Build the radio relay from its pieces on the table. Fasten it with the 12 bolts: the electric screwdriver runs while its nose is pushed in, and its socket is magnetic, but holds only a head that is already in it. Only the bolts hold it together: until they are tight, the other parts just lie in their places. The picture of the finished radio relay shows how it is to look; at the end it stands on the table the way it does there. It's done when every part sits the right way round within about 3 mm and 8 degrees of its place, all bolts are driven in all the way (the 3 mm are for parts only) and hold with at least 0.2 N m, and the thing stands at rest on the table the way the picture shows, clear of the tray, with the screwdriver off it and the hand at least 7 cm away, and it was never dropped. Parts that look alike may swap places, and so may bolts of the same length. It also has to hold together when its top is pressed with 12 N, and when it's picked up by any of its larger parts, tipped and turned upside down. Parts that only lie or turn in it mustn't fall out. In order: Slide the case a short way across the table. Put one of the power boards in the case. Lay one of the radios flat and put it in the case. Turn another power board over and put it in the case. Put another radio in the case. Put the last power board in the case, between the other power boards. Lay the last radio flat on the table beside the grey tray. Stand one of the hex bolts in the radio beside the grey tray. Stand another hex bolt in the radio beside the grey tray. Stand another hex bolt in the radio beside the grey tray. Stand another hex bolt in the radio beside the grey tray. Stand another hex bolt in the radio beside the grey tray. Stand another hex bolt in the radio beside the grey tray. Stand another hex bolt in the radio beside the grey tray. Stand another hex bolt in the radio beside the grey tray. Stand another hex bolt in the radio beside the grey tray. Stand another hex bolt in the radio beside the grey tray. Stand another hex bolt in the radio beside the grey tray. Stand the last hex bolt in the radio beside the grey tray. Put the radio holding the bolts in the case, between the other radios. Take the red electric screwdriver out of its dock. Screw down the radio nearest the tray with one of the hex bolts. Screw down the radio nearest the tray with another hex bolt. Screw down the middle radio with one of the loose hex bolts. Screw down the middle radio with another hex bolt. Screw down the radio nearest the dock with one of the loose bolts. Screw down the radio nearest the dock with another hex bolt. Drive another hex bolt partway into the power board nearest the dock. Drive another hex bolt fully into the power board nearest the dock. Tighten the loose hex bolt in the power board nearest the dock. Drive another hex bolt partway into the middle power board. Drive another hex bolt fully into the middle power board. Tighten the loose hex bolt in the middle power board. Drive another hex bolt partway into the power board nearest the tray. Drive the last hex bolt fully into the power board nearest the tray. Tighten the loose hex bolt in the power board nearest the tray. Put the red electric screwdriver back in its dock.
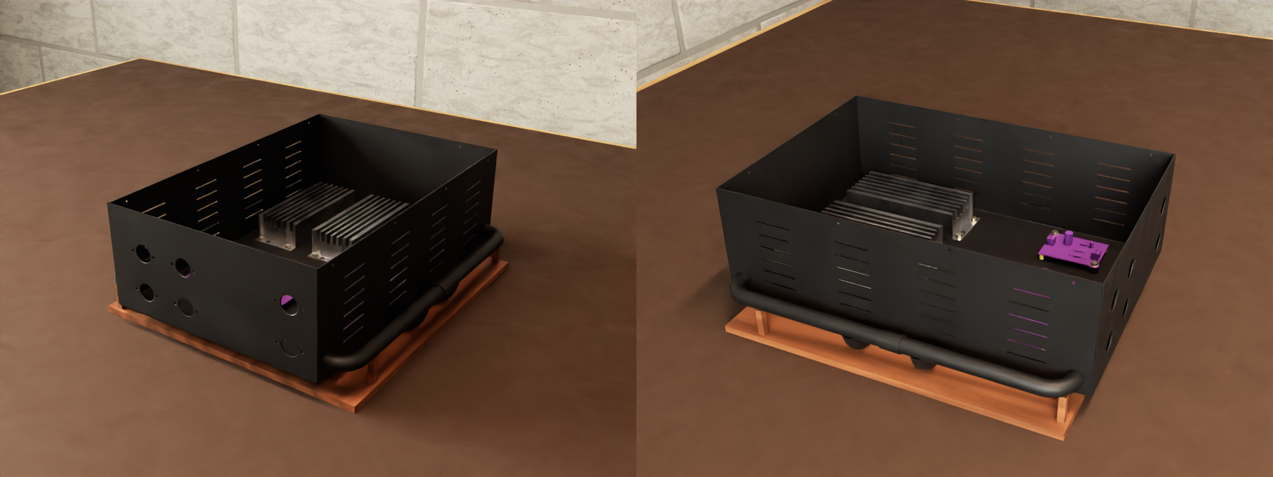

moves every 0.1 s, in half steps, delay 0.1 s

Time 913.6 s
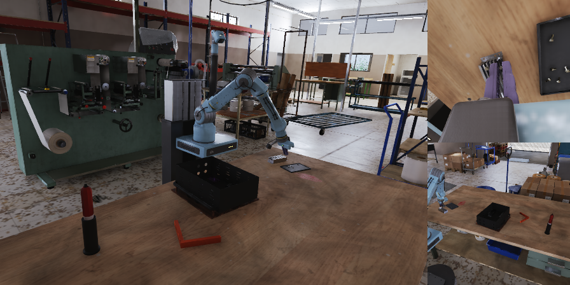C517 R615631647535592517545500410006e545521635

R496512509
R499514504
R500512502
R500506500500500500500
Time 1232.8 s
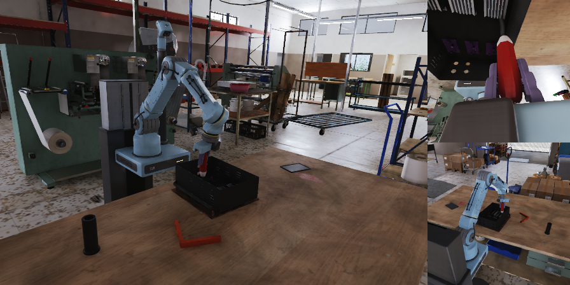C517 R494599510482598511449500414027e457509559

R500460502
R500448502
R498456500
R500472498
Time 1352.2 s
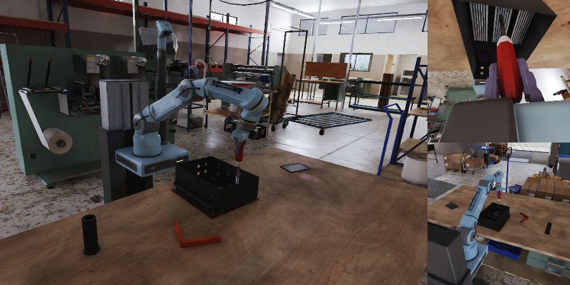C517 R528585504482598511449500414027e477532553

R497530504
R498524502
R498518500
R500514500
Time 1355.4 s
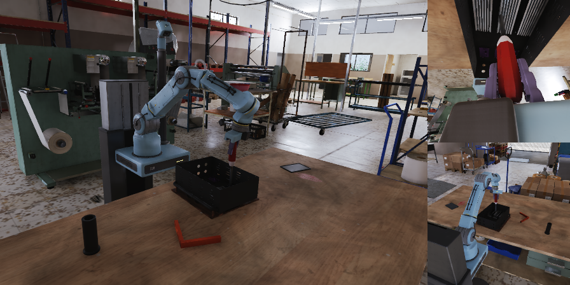C517 R521589517482598511449500414027e470516562

R453498593
R456496585
R461498574
R468498559
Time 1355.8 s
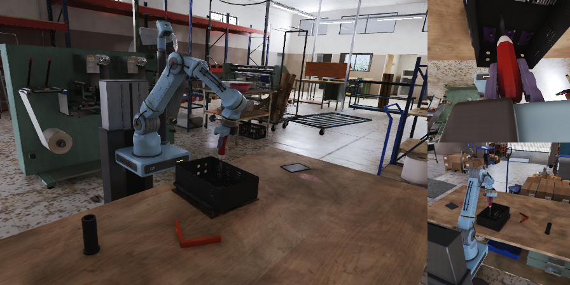C517 R511589537482598511449500414027e461503574

R480498539
R492498519
hold
R500500500
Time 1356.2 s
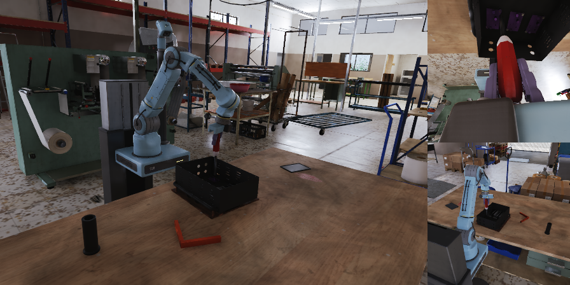C517 R506589546482598511449500414027e456498580

hold
hold
hold
hold
hold
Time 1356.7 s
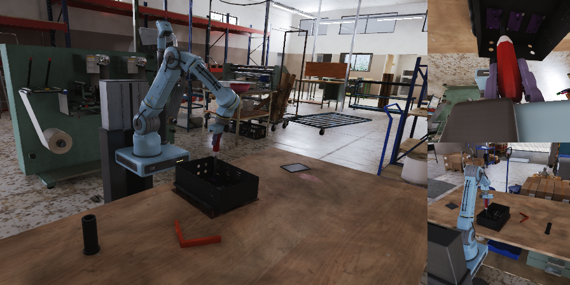C517 R506589546482598511449500414027e456498580

hold
hold
hold
hold
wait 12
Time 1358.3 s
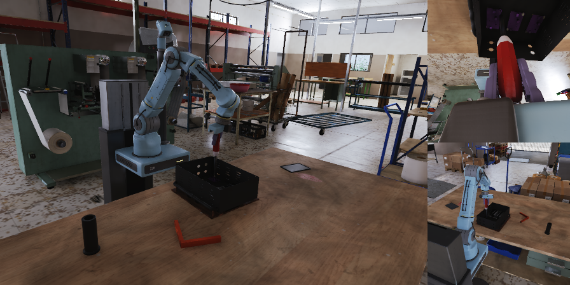C517 R506589546482598511449500414027e456498579

hold
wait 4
R500506502
R498514502
R498522500
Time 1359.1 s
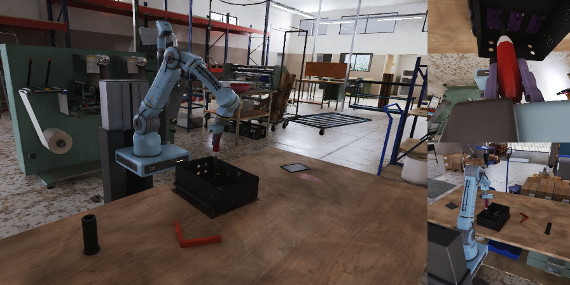C517 R506589546482598511449500414027e457498579

R498526500
R500520500
R500512500
R500506500
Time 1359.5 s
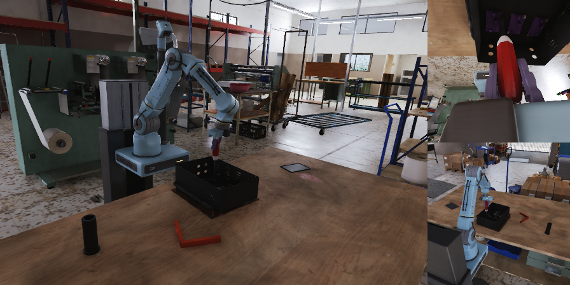C517 R506595546482598511449500414027e458499578

R500504500
R500504500
hold
R500500500
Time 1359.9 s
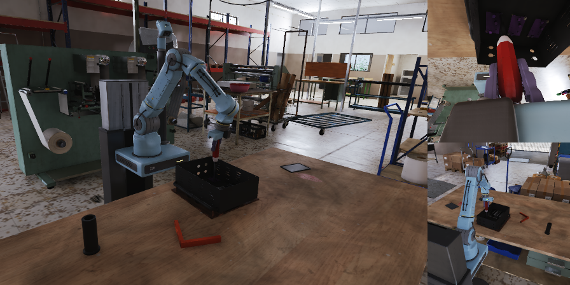C517 R506596546482598511449500414027e459500578

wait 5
R500500500
R500502500
R500502500
R500502500
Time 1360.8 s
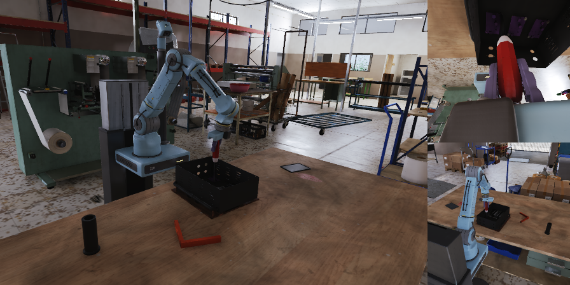C517 R506597546482598511449500414027e459500578

hold
R500500500
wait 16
R500502500
R500504500
R500508500
R500510500
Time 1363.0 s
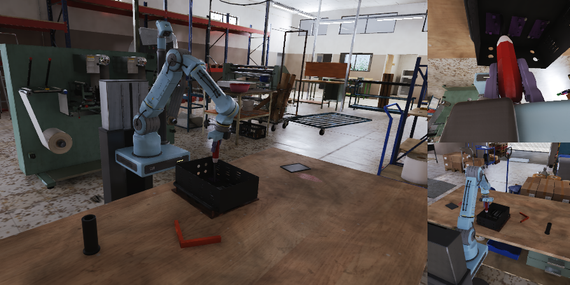C517 R506597546482598511449500414027e459500577

R500510502
hold
hold
R500506500
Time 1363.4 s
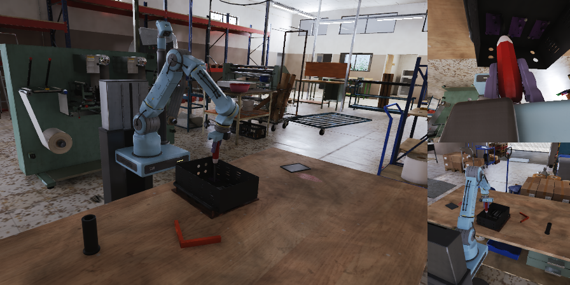C517 R506598547482598510449500414027e460500577

hold
hold
R500508500
hold
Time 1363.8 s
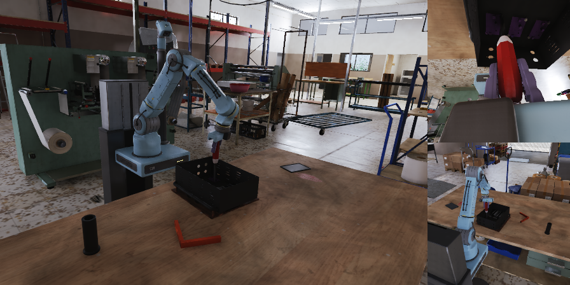C517 R506598546482598510449500414027e460501577

R500506500
R500502500
R500500500
R500500500
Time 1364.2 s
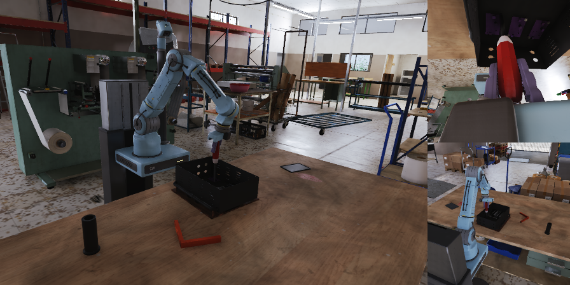C517 R506598546482598510449500414027e460501577

R498500500
hold
hold
hold
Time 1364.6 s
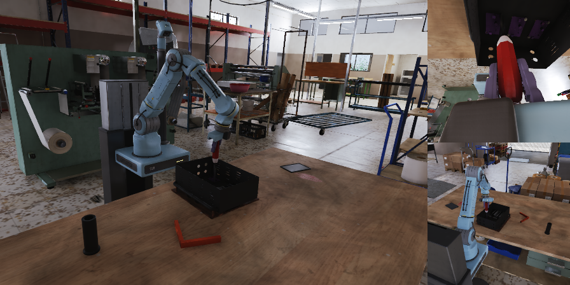C517 R506597546482598511449500414027e459500577

R500502500
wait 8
R500498500
R500488500
R500470500
R502446502
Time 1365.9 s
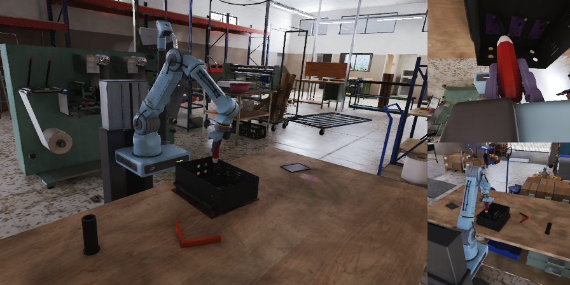C517 R506597546482598511449500414027e459500578

R507440487
R516448458
R526468432
R533486419
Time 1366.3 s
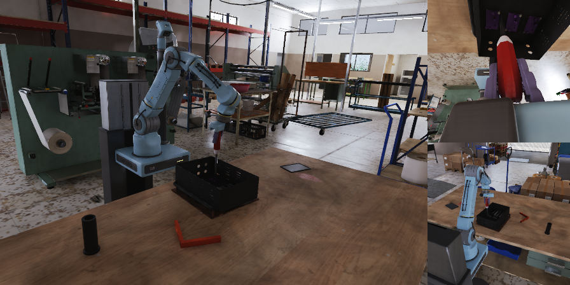C517 R508585543482598510449500414027e457499578

R534496413
R534500411
R534502413
R536502411
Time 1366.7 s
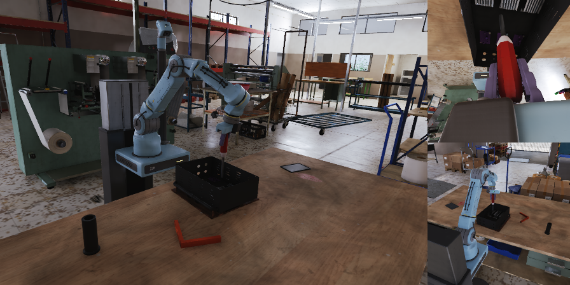C517 R515583524482598511449500414027e464508568

R535502415
R529500426
R522498443
R514498460
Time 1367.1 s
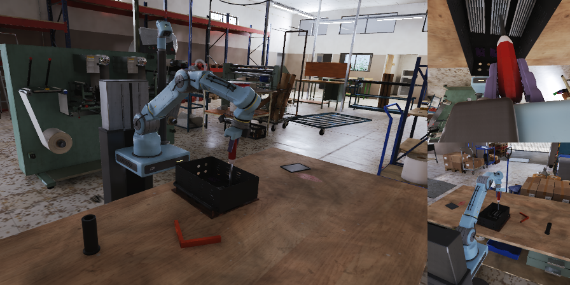C517 R522584506482598511449500414027e472524556

R508498479
R504498493
R500500498
hold
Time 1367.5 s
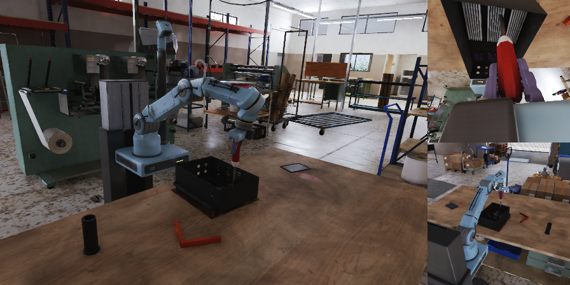C517 R525583500482598511449500414027e475532552

hold
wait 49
R500504502
R497512504
R497522505
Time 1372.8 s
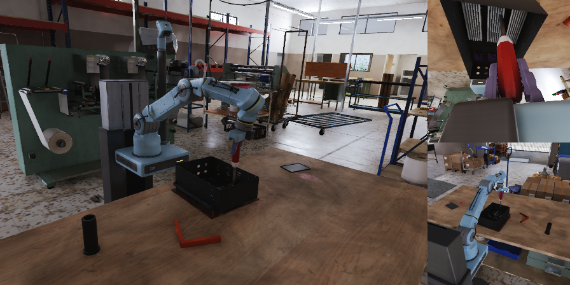C517 R524584501482598511449500414027e475531552

R495530505
R497530504
R498524502
R500518502
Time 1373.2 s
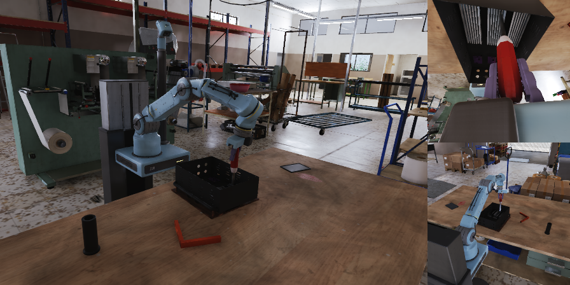C517 R524591501482598511449500414027e474530552

R500514502
R502510500
R502512500
R502512500
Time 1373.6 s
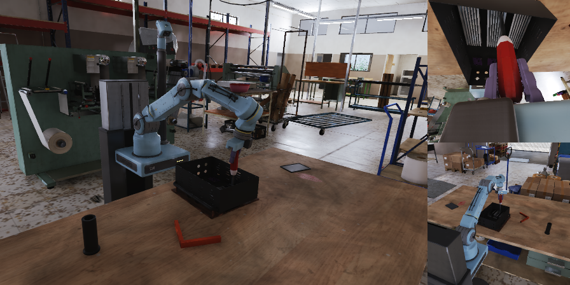C517 R524593502482598510449500414027e474530552

hold
hold
hold
hold
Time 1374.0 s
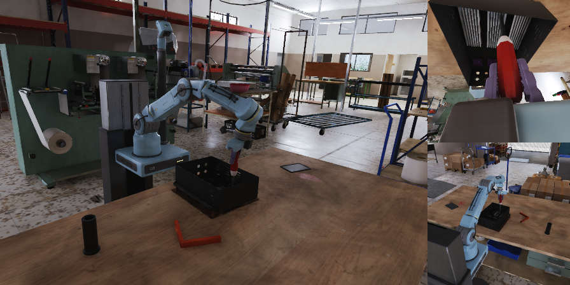C517 R524593502482598510449500414027e475531552

R500506500
hold
hold
hold
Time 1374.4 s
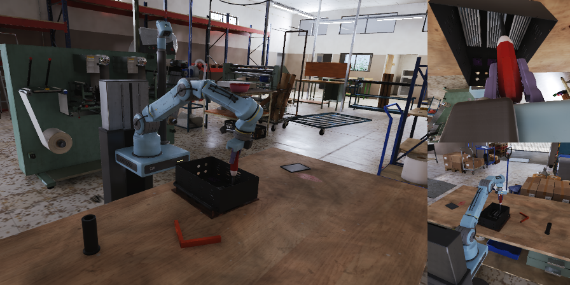C517 R524593502482598510449500414027e475531552

hold
hold
hold
hold
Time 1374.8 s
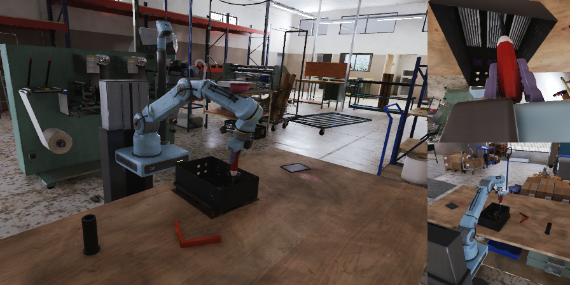C517 R524593502482598510449500414027e475531552

hold
hold
R500498500
R498486500
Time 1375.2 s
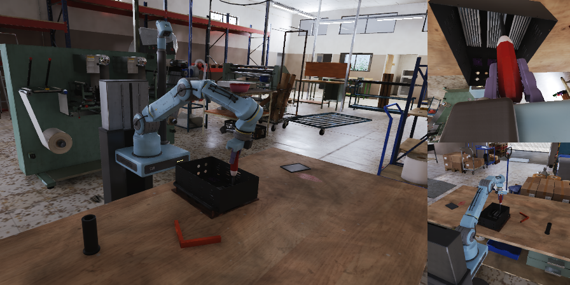C517 R524593502482598510449500414027e475531552

R498478502
R498472502
R498480508
R497492516
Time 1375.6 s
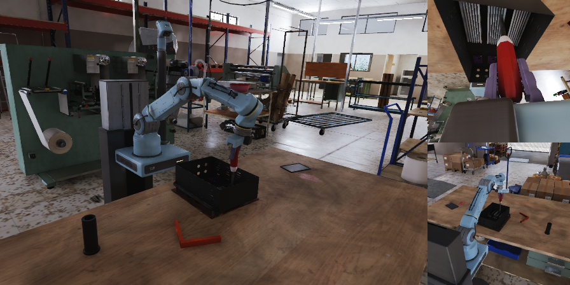C517 R523589502482598511449500414027e474529552

R491498535
R483498554
R478498571
R473498584
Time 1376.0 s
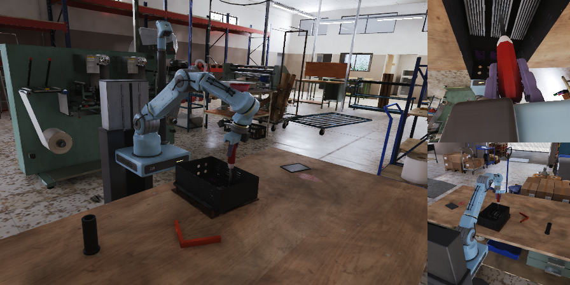C517 R521589511482598511449500414027e471522557

R472496588
R472494590
R472496590
R471496592
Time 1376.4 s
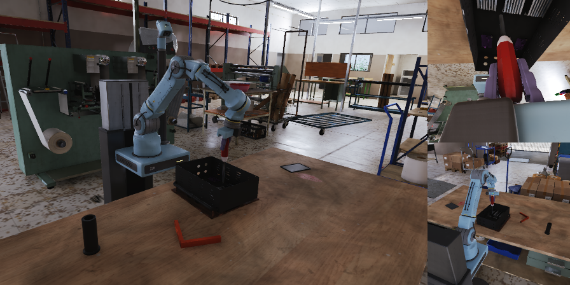C517 R515588530482598511449500414027e464508569

R472498590
R474500591
R475502583
R478502571
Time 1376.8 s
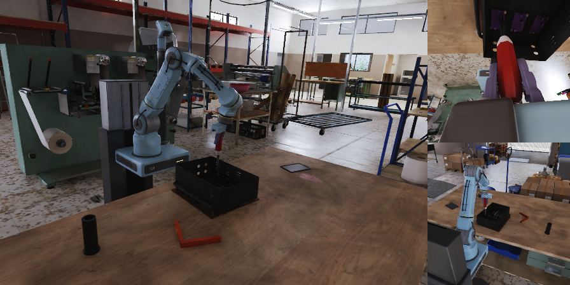C517 R509589550482598510449500414027e458498580

R483500554
R491498535
R496498518
hold
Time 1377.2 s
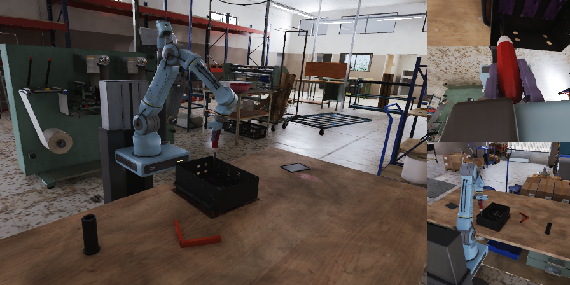C517 R505589561482598511449500414027e454494586

hold
hold
hold
hold
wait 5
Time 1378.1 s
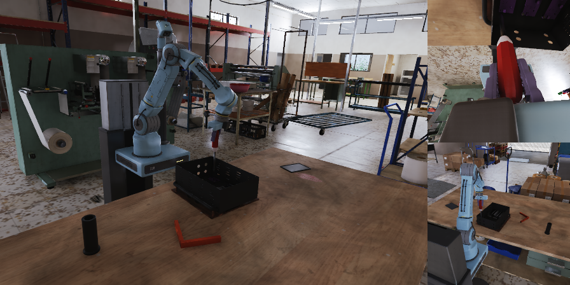C517 R505589561482598511449500414027e454494587

hold
hold
hold
hold
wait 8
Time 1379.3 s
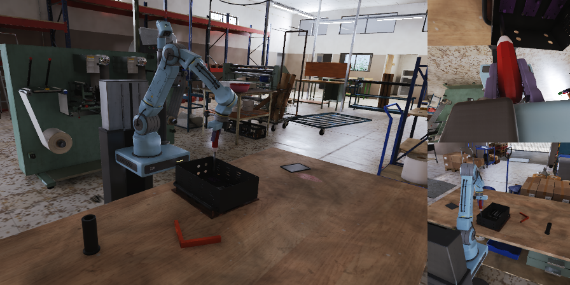C517 R505589561482598511449500414027e454494587

hold
hold
hold
hold
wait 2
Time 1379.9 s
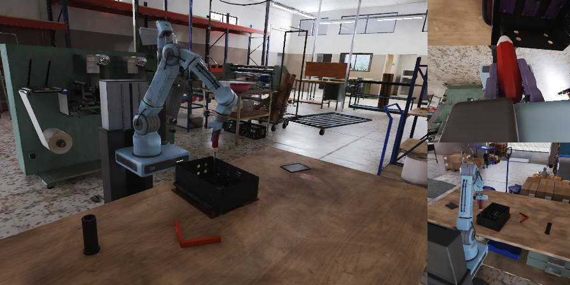C517 R505589561482598511449500414027e454494587

hold
hold
hold
hold
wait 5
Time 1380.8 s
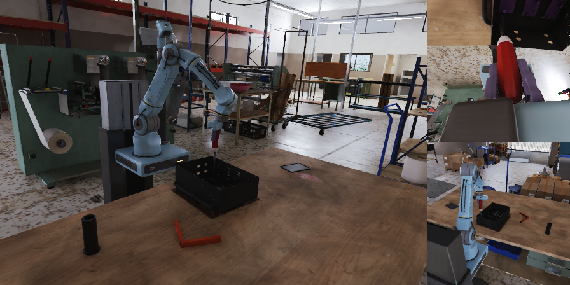C517 R505589561482598511449500414027e454494587

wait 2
R500502500
R500510500
R500518500
R498526500
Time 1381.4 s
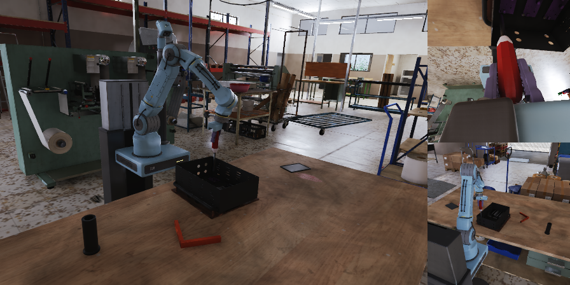C517 R505590561482598511449500414027e454494586

R498524500
R500516500
R500508500
R500506500
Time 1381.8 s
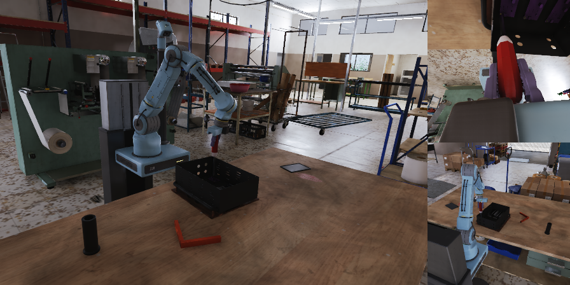C517 R505595561482598511449500414027e456496585

R500504500
R500502500
R500502500
hold
